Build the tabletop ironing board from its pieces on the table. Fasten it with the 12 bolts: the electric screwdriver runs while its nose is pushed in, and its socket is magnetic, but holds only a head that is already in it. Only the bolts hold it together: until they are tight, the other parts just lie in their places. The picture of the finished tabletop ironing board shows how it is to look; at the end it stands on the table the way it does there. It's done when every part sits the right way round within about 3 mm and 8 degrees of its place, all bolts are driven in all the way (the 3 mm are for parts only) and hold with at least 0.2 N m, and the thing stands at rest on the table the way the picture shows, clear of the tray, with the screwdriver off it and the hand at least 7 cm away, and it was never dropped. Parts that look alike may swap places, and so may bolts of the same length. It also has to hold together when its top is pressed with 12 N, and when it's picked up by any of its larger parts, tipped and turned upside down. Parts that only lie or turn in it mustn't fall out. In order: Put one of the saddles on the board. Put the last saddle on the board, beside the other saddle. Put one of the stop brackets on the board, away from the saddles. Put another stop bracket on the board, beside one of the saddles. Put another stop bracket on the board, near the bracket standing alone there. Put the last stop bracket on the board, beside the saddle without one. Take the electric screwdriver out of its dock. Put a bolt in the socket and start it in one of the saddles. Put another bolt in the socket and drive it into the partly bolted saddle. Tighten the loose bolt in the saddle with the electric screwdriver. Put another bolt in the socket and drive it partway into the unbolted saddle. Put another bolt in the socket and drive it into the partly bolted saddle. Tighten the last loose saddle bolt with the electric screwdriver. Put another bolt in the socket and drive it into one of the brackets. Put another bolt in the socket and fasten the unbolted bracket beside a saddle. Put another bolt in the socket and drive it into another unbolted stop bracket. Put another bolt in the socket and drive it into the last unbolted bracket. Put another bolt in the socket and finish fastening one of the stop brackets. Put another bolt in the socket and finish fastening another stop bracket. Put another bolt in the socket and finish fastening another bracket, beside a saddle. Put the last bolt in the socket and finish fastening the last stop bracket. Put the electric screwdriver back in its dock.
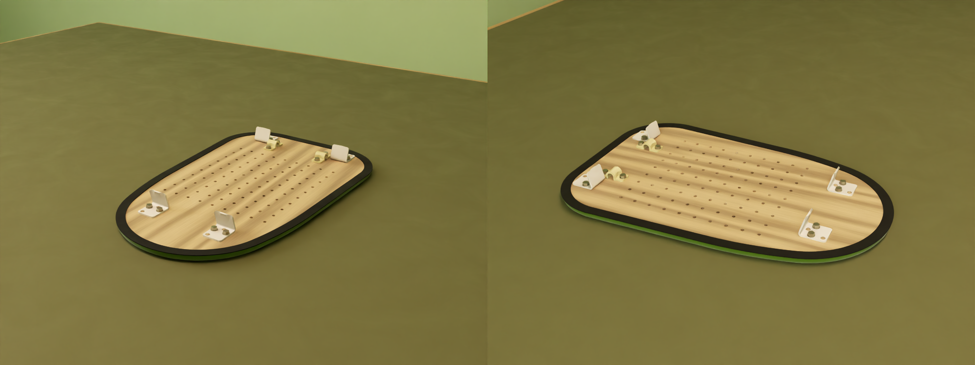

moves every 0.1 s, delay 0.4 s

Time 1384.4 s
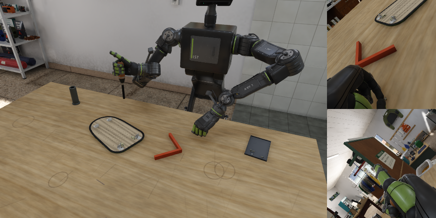C532 R440602498438489422423487563000t566595580i521532567m506529560r489527559l471544573e467654578 L544678468493599513588500548000t518460605i519446607m506457567r490459560l478460555e631587470

hold
hold
hold
Ll500501501
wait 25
R506497498500498500500
R515496495499495500500
R528495490498492500500
R539494486497489501500
R544494484496487502500e511504487
R545494484496487502500
R547493486496486502500
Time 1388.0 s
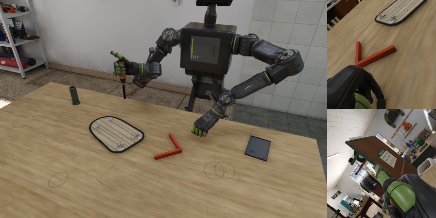C532 R444601496442488419420487559000t566595580i521532567m506529560r489527559l471544573e469655576 L544678468493599513588500548000t518460605i519446607m506457567r490459560l478460555e631587470

R549492489496486502500
R550491491495485502500e513503489
R549489493495485502500
R547489495495486502500
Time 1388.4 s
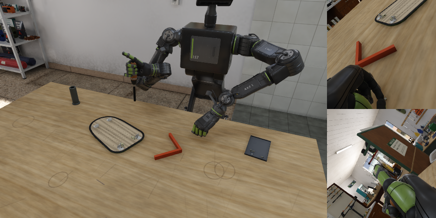C532 R463599488458482411411488544000t566595580i521532567m506529560r489527559l471544573e475657570 L544678468493599513588500548000t518460605i519446607m506457567r490459560l478460555e631587470

R545491497495486502500
R544491498495486502500e508501492
R544489500494486502500
R545487502494485502500
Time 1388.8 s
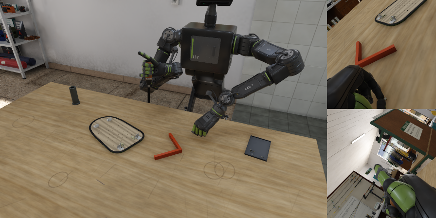C532 R485595483479474406404488525000t566595580i521532567m506529560r489527559l471544573e481659565 L544678468493599513588500548000t518460605i519446607m506457567r490459560l478460555e631587470

R547487504494485502500
R547486507494486502500
R546485510493486502500e511499489
R543484513493486502500
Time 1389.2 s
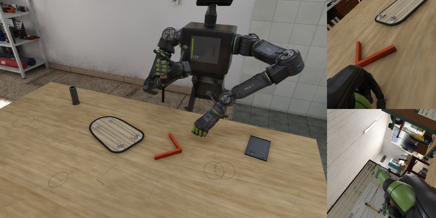C532 R505591482499466406401486506000t566595580i521532567m506529560r489527559l471544573e486659561 L544678468493599513588500548000t518460605i519446607m506457567r490459560l478460555e631587470

R541485514494486502500 Li500502499
R535488512495489502500
R526492509496492501500
R515496505498495501500
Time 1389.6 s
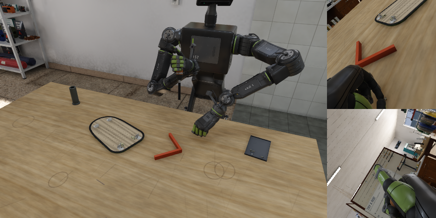C532 R526585484519457412402483487000t566595580i521532567m506529560r489527559l471544573e492659556 L544678468493599513588500548000t518460605i519446607m506457567r490459560l478460555e631587470

R505498503
hold
hold
hold
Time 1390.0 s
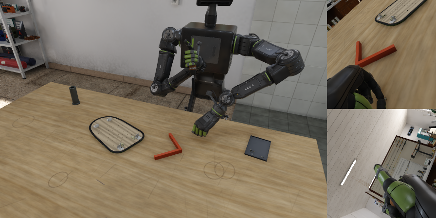C532 R541581488532452419405480474000t566595580i521532567m506529560r489527559l471544573e497659553 L544678468493599513588500548000t518460605i519446607m506457567r490459560l478460555e631587470

L500499501
hold
hold
L500495501e503501501
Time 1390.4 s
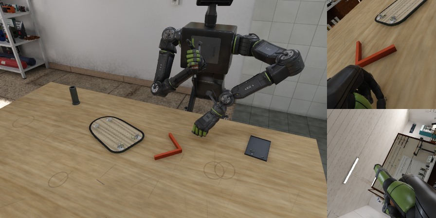C532 R541581489533452419406479474000t566595580i521532567m506529560r489527559l471544573e496659553 L544678468493599513588500548000t518460605i519446607m506457567r490459560l478460555e631587470

Re497499498 L499488500
L499480501e508494503
R499497502499500500500e498498500 L500472501e512493504
L502474502
L499475501
L499487502e503495502
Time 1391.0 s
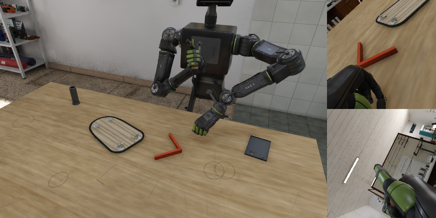C532 R541581489533452419406479474000t566595580i521532567m506529560r489527559l471544573e496659552 L544673467493599513588500548000t518460605i519446607m506457567r490459560l478460555e633585471

L499493501
R500498501
L500498501
hold
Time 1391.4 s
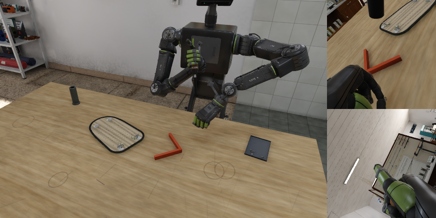C532 R541581489533451419406479474000t566595580i521532567m506529560r489527559l471544573e496659553 L544664467493599513588500548000t518460605i519446607m506457567r490459560l478460555e637581472

hold
hold
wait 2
L499497501
L499495502
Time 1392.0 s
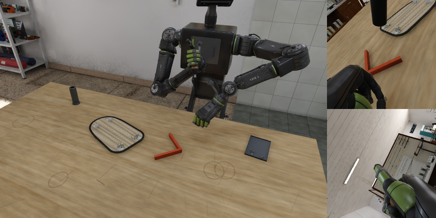C532 R541580489533451419406479474000t566595580i521532567m506529560r489527559l471544573e496659552 L544664467493599513588500548000t518460605i519446607m506457567r490459560l478460555e637581472

L499495502
hold
hold
hold
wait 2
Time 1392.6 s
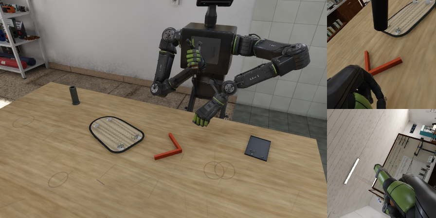C532 R541580489533451419406479474000t566595580i521532567m506529560r489527559l471544573e496659552 L544663468493599513588500548000t518460605i519446607m506457567r490459560l478460555e637581472

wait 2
L499499501
L496498500501499501500
L491497497503498503500e492496498
L486497495505497504500e486491497
L484496494506496505500e482488497
L484496495507496506500e480484499
L486495495507496506500e477479500
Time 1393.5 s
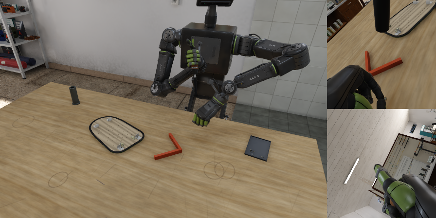C532 R541580489533451419406479474000t566595580i521532567m506529560r489527559l471544573e496659553 L543663467492599514587500549000t518460605i519446607m506457567r490459560l478460555e636580472

L487495495506496506500e473476502
L487493495506497507500
L490494496507497507500e477483503
L491493496507497508500e487493501
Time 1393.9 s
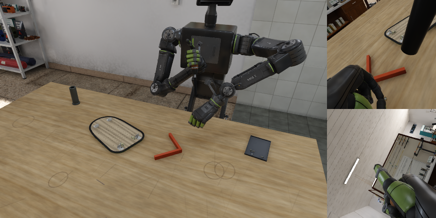C532 R541581489533451419406479474000t566595580i521532567m506529560r489527559l471544573e496659553 L536662465483596523585502553000t518460605i519446607m506457567r490459560l478460555e627573471

L489493497510498511500e498507497
L489493500514498514500e509522494
L492491502518499517500e521534493
L497492505520501519500e527545494
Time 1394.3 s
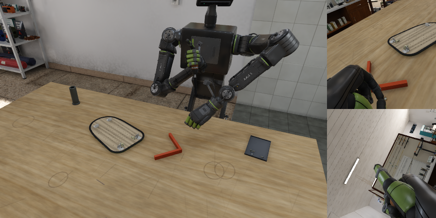C532 R541580489533451419406479474000t566595580i521532567m506529560r489527559l471544573e496659553 L531659463473591532582504558000t518460605i519446607m506457567r490459560l478460555e618566473

L503494507520504519500e527548496
Re498498501 L509497510519506518500e523546499
L513498512517508516500e517540502
Re500502498 L516502514515509513500
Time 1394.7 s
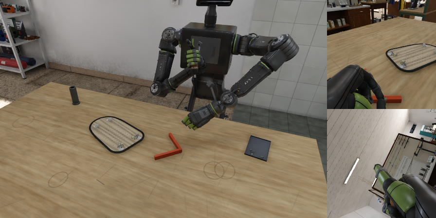C532 R541581489533451419406479474000t566595580i521532567m506529560r489527559l471544573e496659552 L526655464454573551580508560000t518460605i519447607m506457567r490459560l478460555e625579470

L516501513513509510500e507527503
L514500510510508508500
L513506510508507505500e502521503
Re499500500 L510501507506506504500
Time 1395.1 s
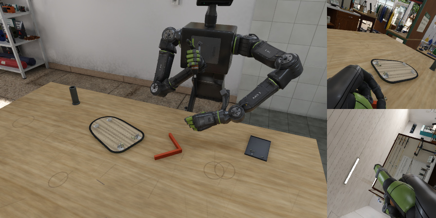C532 R541581489533451419406479474000t566595580i521532567m506529560r489527559l471544573e496660552 L530654468447544572583511554000t518460605i519447607m506457567r490459560l478460555e633595470

L507501505504505503500
L504501504
L501498503501501501500
L500499502
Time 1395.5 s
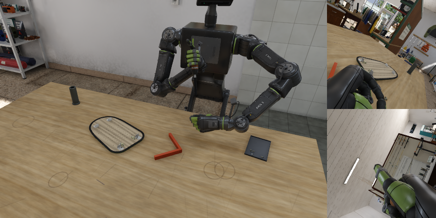C532 R541580489533451419406479474000t566595580i521532567m506529560r489527559l471544573e495658553 L537654473452528583588513546000t518460605i519447607m506457567r490459560l478460555e634603471

hold
hold
hold
hold
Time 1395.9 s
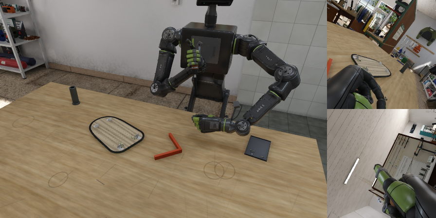C532 R541580489533451419406479474000t566595580i521532567m506529560r489527559l471544573e496659553 L539654474454524586589513544000t518460605i519447607m506457567r490459560l478460555e634604471

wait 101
R501501500 L499499501500499501500
R503507497 L500499501501496503500
R507514492 L500499502502492506500
R510522484 L500499502503489510500
R511526481 L501499502503489511500
R510525484 L501500501503491509500
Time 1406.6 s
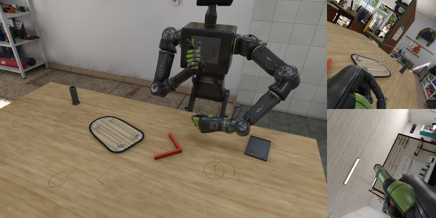C532 R542581488533451419406479474000t566595580i521532567m506529560r489527559l471544573e496659553 L539654474453523585588514545000t518460605i519447607m506457567r490459560l478460555e635605472

R508519490 L500499502502494506500t500499500
R505512496 L499499502501497503500
R502506500
R501503500
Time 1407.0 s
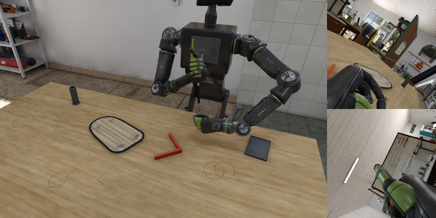C532 R546591481533451419406479474000t566595580i521532567m506529560r489527559l471544573e498660555 L539654473439512578578523558000t518460605i519447607m506457567r490459560l478460555e641613475

R500501500
hold
hold
hold
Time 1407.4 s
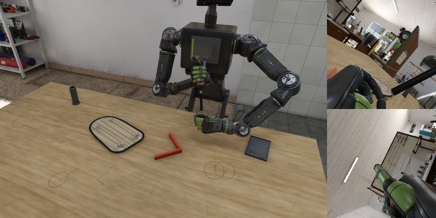C532 R548597479533451419406479474000t566595580i521532567m506529560r489527559l471544573e498661555 L538654473435508576575525561000t518460605i519447607m506457567r490459560l478460555e641615476

hold
hold
R500499501
hold
Li500501500
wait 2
Li500502499
hold
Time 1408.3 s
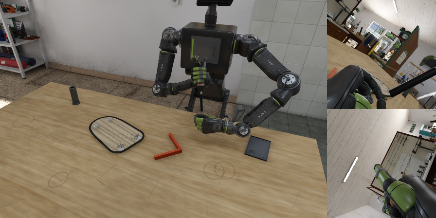C532 R548597478533451419406479474000t566595580i521532567m506529560r489527559l471544573e498661555 L538654473435508576575525561000t518460605i519447607m506457567r490459560l478460555e641615476

hold
hold
hold
hold
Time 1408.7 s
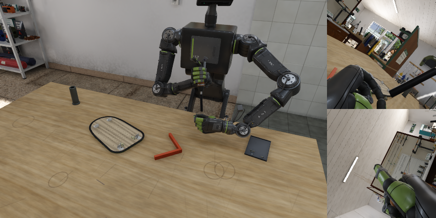C532 R548597478533451419406479474000t566595580i521532567m506529560r489527559l471544573e498661555 L538654473435508576575525561000t518460605i519447607m506457567r490459560l478460555e641615476

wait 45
R499498502
R499492505e497498496 L499498501500506497500
R498485508 L499498501500513494500
R498478511 L499498501500516493500
R498473512 L499499501501515494500
R499475512 L499498501500509496500
R499481509
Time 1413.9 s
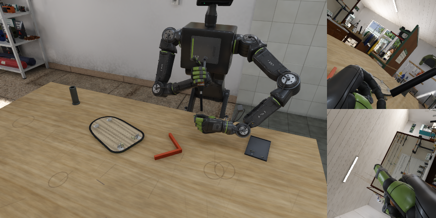C532 R548595479533451419406479474000t566595580i521532567m505529560r489527559l471544573e498660554 L539654474440510580579523557000t518460605i519447607m506457567r490459560l478460555e638612474

R499489506
hold
hold
hold
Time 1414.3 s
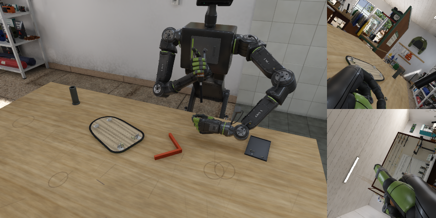C532 R548586484533451419406479474000t566595580i521532567m505529560r489527559l471544573e501659552 L539654474455513588589516543000t518460605i519447607m506457567r490459560l478460555e632609472

L500499501
hold
hold
hold
hold
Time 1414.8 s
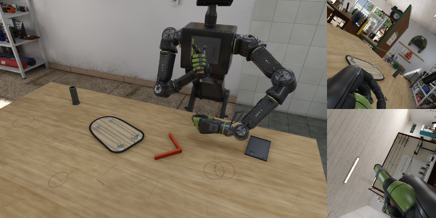C532 R548584484533451419406479474000t566595580i521532567m505529560r489527559l471544573e501659552 L539654474455513588589516543000t518460605i519447607m506457567r490459560l478460555e632609472

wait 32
Li500501500
hold
hold
Lt500498499
hold
hold
hold
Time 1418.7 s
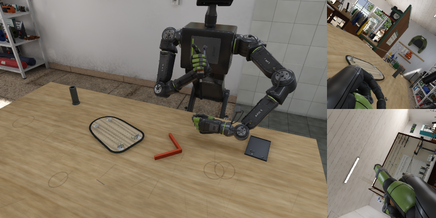C532 R548584484533451419406479474000t566595580i521532567m505529560r489527559l471544573e501659552 L539654474455513588589516543000t518460606i519447607m506457567r490459560l478460555e632609472

Li500502499
hold
hold
hold
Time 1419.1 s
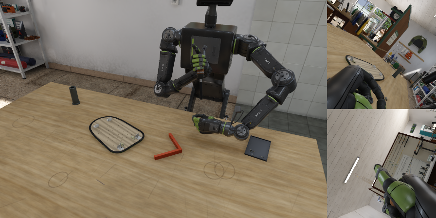C532 R548584484533451419406479474000t566595580i521532567m505529560r489527559l471544573e501659552 L539654474455513588589516543000t518460606i519447607m506457567r490459560l478460555e632609472

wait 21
Lt500499500
hold
hold
Lt500498499
hold
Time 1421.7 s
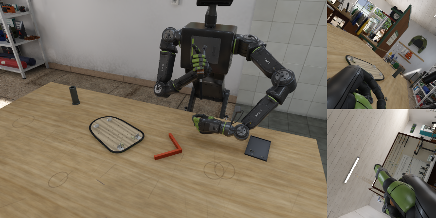C532 R548584484533451419406479474000t566595580i521532567m505529560r489527559l471544573e501659552 L539654474455513588589516543000t518460606i519447607m506457567r490459560l478460555e632609472

hold
hold
hold
hold
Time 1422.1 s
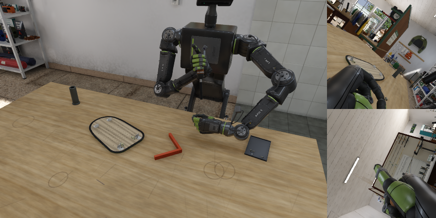C532 R548584484533451419406479474000t566595580i521532567m505529560r489527559l471544573e501659552 L539654474455513588589516543000t518460606i519447607m506457567r490459560l478460555e632609472

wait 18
Lt501498499
hold
hold
hold
hold
hold
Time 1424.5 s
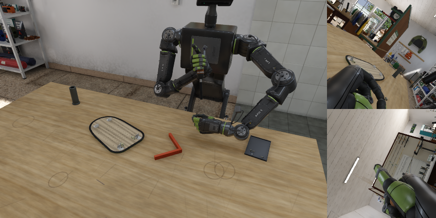C532 R548584484533451419406479474000t566595580i521532567m505529560r489527559l471544573e501659552 L539654474455513588589516543000t518460606i519447607m506457567r490459560l478460555e632609472

hold
R499500501 L499499501500502499500
R495506500500499500500 L498499501501507497500t500498499
R491515498500499499500 L497499501502513493500
R486523497499499498500e480503513 L496499501503521489500
R485526497499498498500 L496500501503526487500
R488520498 L496500501503523489500
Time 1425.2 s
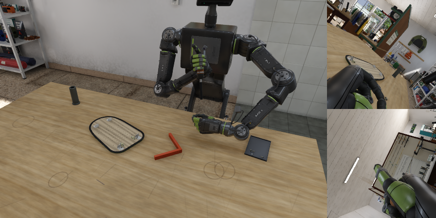C532 R547585484533451419406479474000t566595580i521532567m505529560r489527559l471544573e499660553 L539654474457514589590515541000t518460606i519447607m506457567r490459560l478460555e630609471

R494511500 L498499502502516492500
R499505500 L500499502501509496500
R501502500
hold
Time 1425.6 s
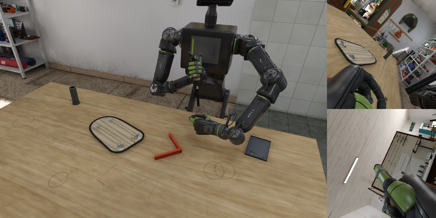C532 R542595483534449421406481472000t566595580i521532566m505529560r489527559l471544573e492661559 L539654474489514598599499511000t518460606i519447607m506457567r490459560l478460555e611608470

R500499501 L500499502
hold
hold
hold
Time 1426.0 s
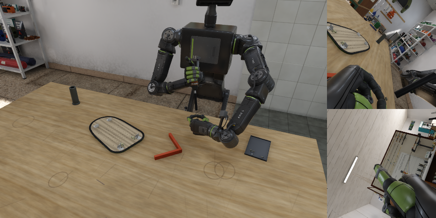C532 R541598482534449421406481472000t566595580i521532566m505529560r489527559l471544573e491661560 L539654474501513599600494500000t518460606i519447607m506457567r490459560l478460555e607609470

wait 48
L500498501500499500500
R502498501500501501500 L500498501499495502500
R504497500501502503500 L501499501499490505500
R504498500 L503499501499482508500
R502501500 L503498502498476511500
